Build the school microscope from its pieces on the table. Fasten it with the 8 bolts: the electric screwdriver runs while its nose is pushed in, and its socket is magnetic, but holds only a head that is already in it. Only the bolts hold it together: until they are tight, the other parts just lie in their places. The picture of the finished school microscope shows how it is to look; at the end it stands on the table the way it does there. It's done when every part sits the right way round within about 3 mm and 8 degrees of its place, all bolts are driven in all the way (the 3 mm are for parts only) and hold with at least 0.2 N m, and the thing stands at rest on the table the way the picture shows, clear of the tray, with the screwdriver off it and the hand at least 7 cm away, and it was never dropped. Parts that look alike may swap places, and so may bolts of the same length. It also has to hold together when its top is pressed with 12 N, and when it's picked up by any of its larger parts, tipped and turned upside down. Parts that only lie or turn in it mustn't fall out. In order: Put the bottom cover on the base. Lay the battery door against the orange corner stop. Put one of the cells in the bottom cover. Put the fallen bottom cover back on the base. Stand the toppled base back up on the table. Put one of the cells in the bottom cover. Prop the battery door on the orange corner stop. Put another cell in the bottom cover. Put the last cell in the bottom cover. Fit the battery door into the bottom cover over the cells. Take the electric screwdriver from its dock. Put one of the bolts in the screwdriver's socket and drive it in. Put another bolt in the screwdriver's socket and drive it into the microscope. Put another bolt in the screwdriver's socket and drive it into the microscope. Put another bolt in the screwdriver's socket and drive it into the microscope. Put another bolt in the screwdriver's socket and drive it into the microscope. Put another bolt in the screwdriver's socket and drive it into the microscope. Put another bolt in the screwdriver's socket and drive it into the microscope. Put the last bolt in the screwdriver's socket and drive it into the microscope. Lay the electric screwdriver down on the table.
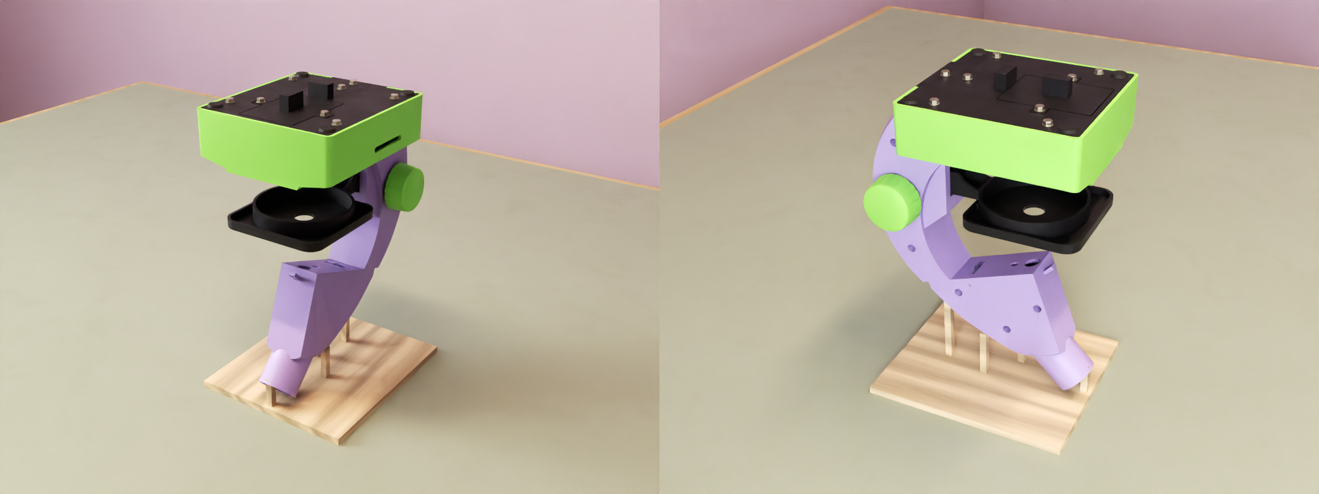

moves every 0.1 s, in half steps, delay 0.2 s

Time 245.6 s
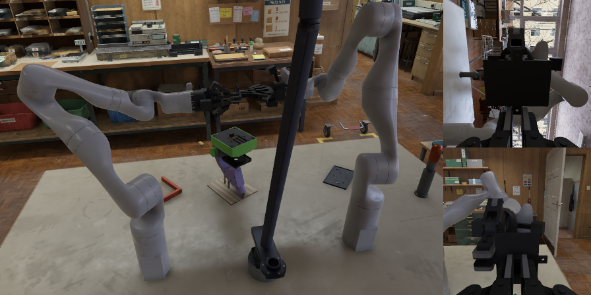C530 R514604523401500487487501599007e609540490 L510604513599500512500400501020e369572465

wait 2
L498500499
L488500498
R504500502 L472500497
R512500502 L449500493
R521502502499500497500 L430502490500498500500
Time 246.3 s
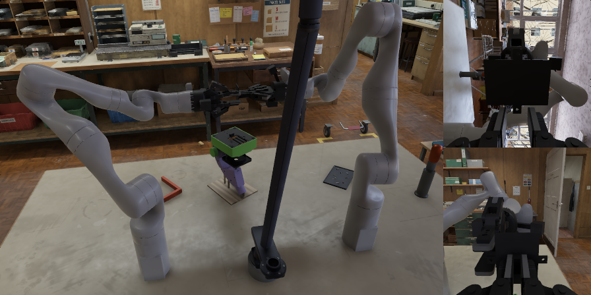C530 R514604523401500487487501599007e609540490 L508604513599500512500400501023e368572463

R521508495491500482500 L418506493500490500500e465498420
R515514490485500469500 L415508493500484500500
R502516488483502464500e475470428 L417510494500480500500
R493518487483504464500e465472429 L423512491500478500500
R488516484485504465500e467476430 L426510490500476500500
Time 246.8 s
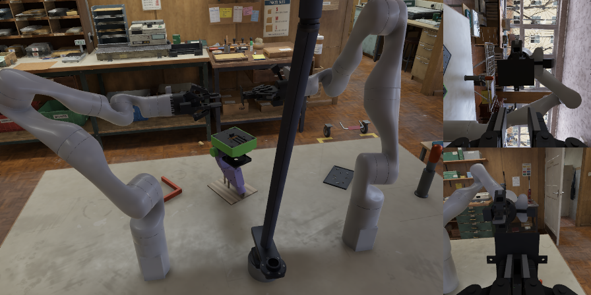C530 R519607522402514487488510599007e608535480 L488605511598500522499400501023e360570441

R490516485487506466500 L428510491500476500500
R488516484487508466500e477484440 L429512494500476500500
R489516487487508466500 L430512495500476500500
R489514487487508468500e484490453 L434510497500478500500
R490514488490510472500 L438510497500480500500
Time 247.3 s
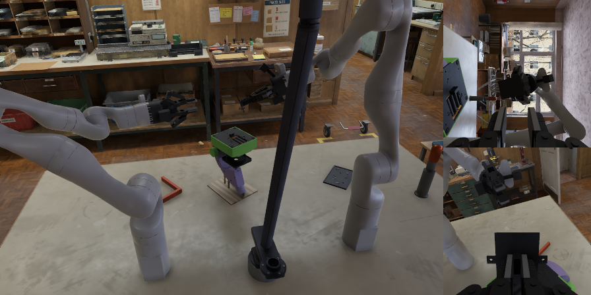C530 R516611518410542488499527596007e601531465 L468608509590500543499400501023e357571415

R490514488490510472500 L438512497500480500500
R490512488490510472500e492496468 L444510495500480500500
R491512486490510472500 L450508496500482500500
R492510489492512473500 L455508494500484500500
R492510489493512474500e490498481 L457508495500486500500
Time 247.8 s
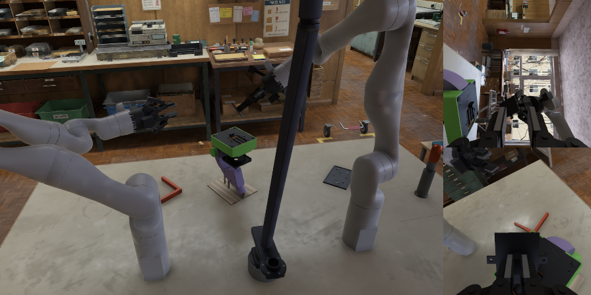C530 R513615515423563489516535592007e598530457 L452611508580499560499400501023e359572397

R492512489493512474500 L467506498500490500500
R494512490493512474500 L479504500500494500500
R494512490493512474500e482502495 L484502500500494500500
R494516490493512474500 L487502500
R495518493494516472500e471502498 L494502499
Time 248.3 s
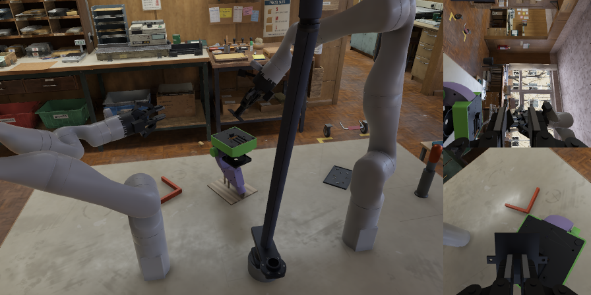C530 R511618512439579492535536587007e595529454 L443613507574499567499400501023e361573389

R495518493495516470500
R496518491495516470500e458506498
R497520494496518469500
R498524495496520464500e435512495
R499526497497524462500e417518490
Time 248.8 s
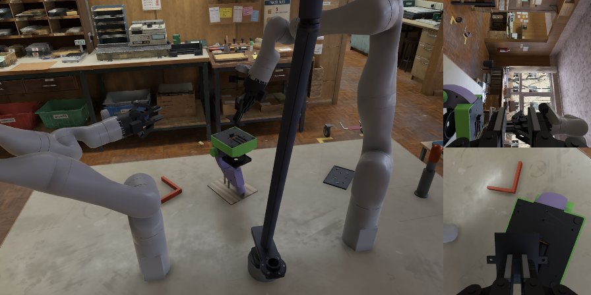C530 R510623510461592495555528578007e586531453 L442613507573499568499400501023e362573388

R500530496499526459500
R502530496501524460500
R501526498502520467500
R503518499502514479500
hold
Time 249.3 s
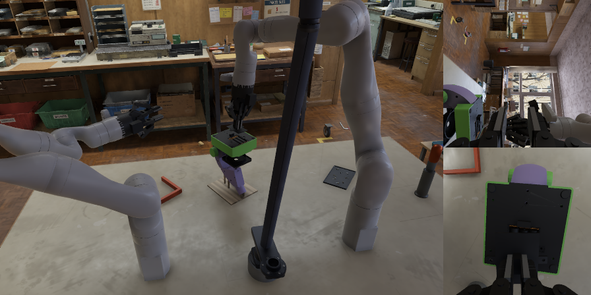C530 R511630509494600499577505563007e565537452 L442613507573499568499400501023e362573388

R500502500
hold
hold
hold
hold
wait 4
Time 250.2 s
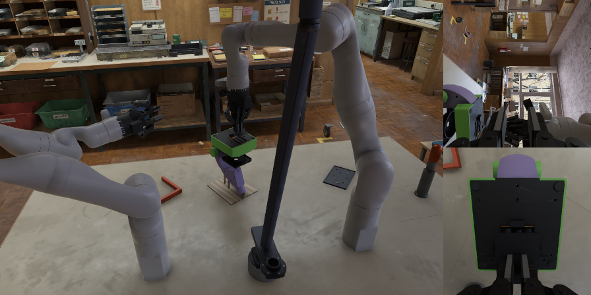C530 R511631509500600500580500560007e563538452 L442613507573499568499400501023e362573388

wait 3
R500502500496500500500
R500510500483500498500
R500522500475500496500
R501530498481500497500
R498530499489502499500e476514515
R500522500
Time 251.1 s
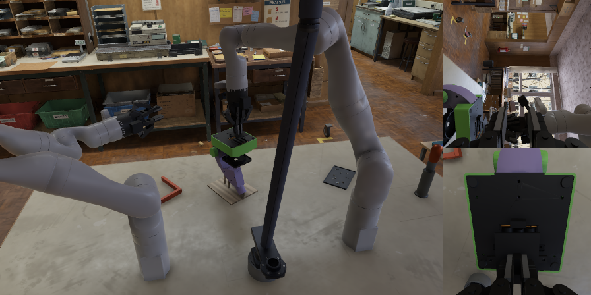C530 R511635509502599488580506560007e557541459 L442613507573500568499400501023e362573388

R501514503
R500506504
R500502504502498501500
R501504503506498501500
R503504499511500501500
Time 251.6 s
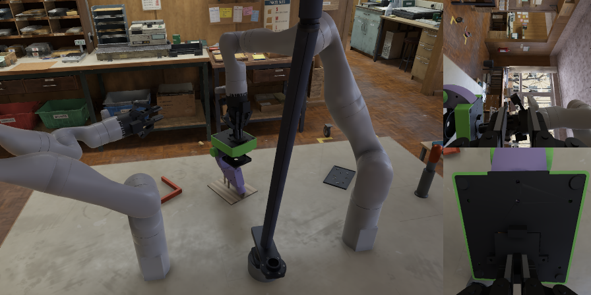C530 R510638510502599486580507559007e555543459 L442613507573499568499400501023e362573388

R500506500512500499500
R500506500511500501500
R501506498511500501500
R501506498511500501500
R501506498
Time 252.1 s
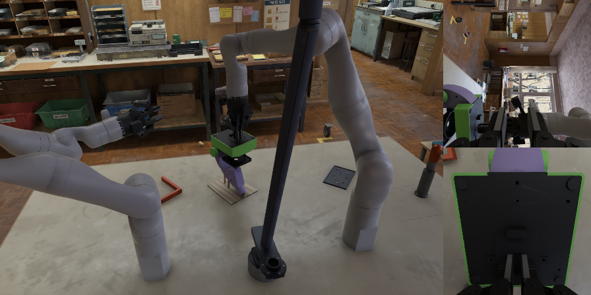C530 R511639509501600496580502560007e559540454 L442613507573499568499400501023e361573388

R500506500
hold
hold
hold
hold
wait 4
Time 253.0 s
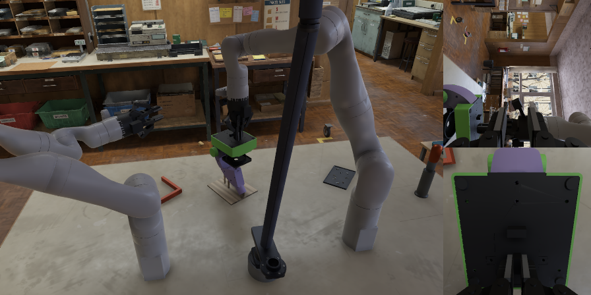C530 R511640509501600499580500560007e560539452 L442613507573499568499400501023e362573388

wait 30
R500506500500500500515
R499504497500500500511
hold
hold
R500502500
hold
hold
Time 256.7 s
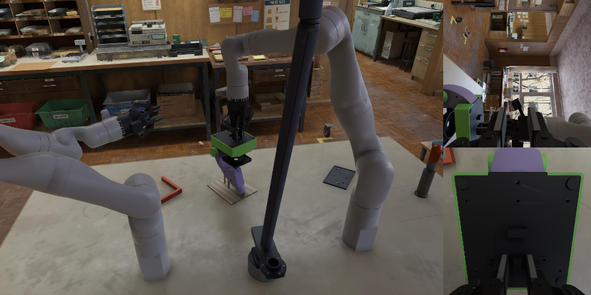C530 R511640509501600499580500560018e560539452 L442613507573499568499400501023e362573388

R500492500
R502476501
R512450499
R530432500498504499500
R560440502497522489500
R588460504493544476500e500500500
R604472501493552471500
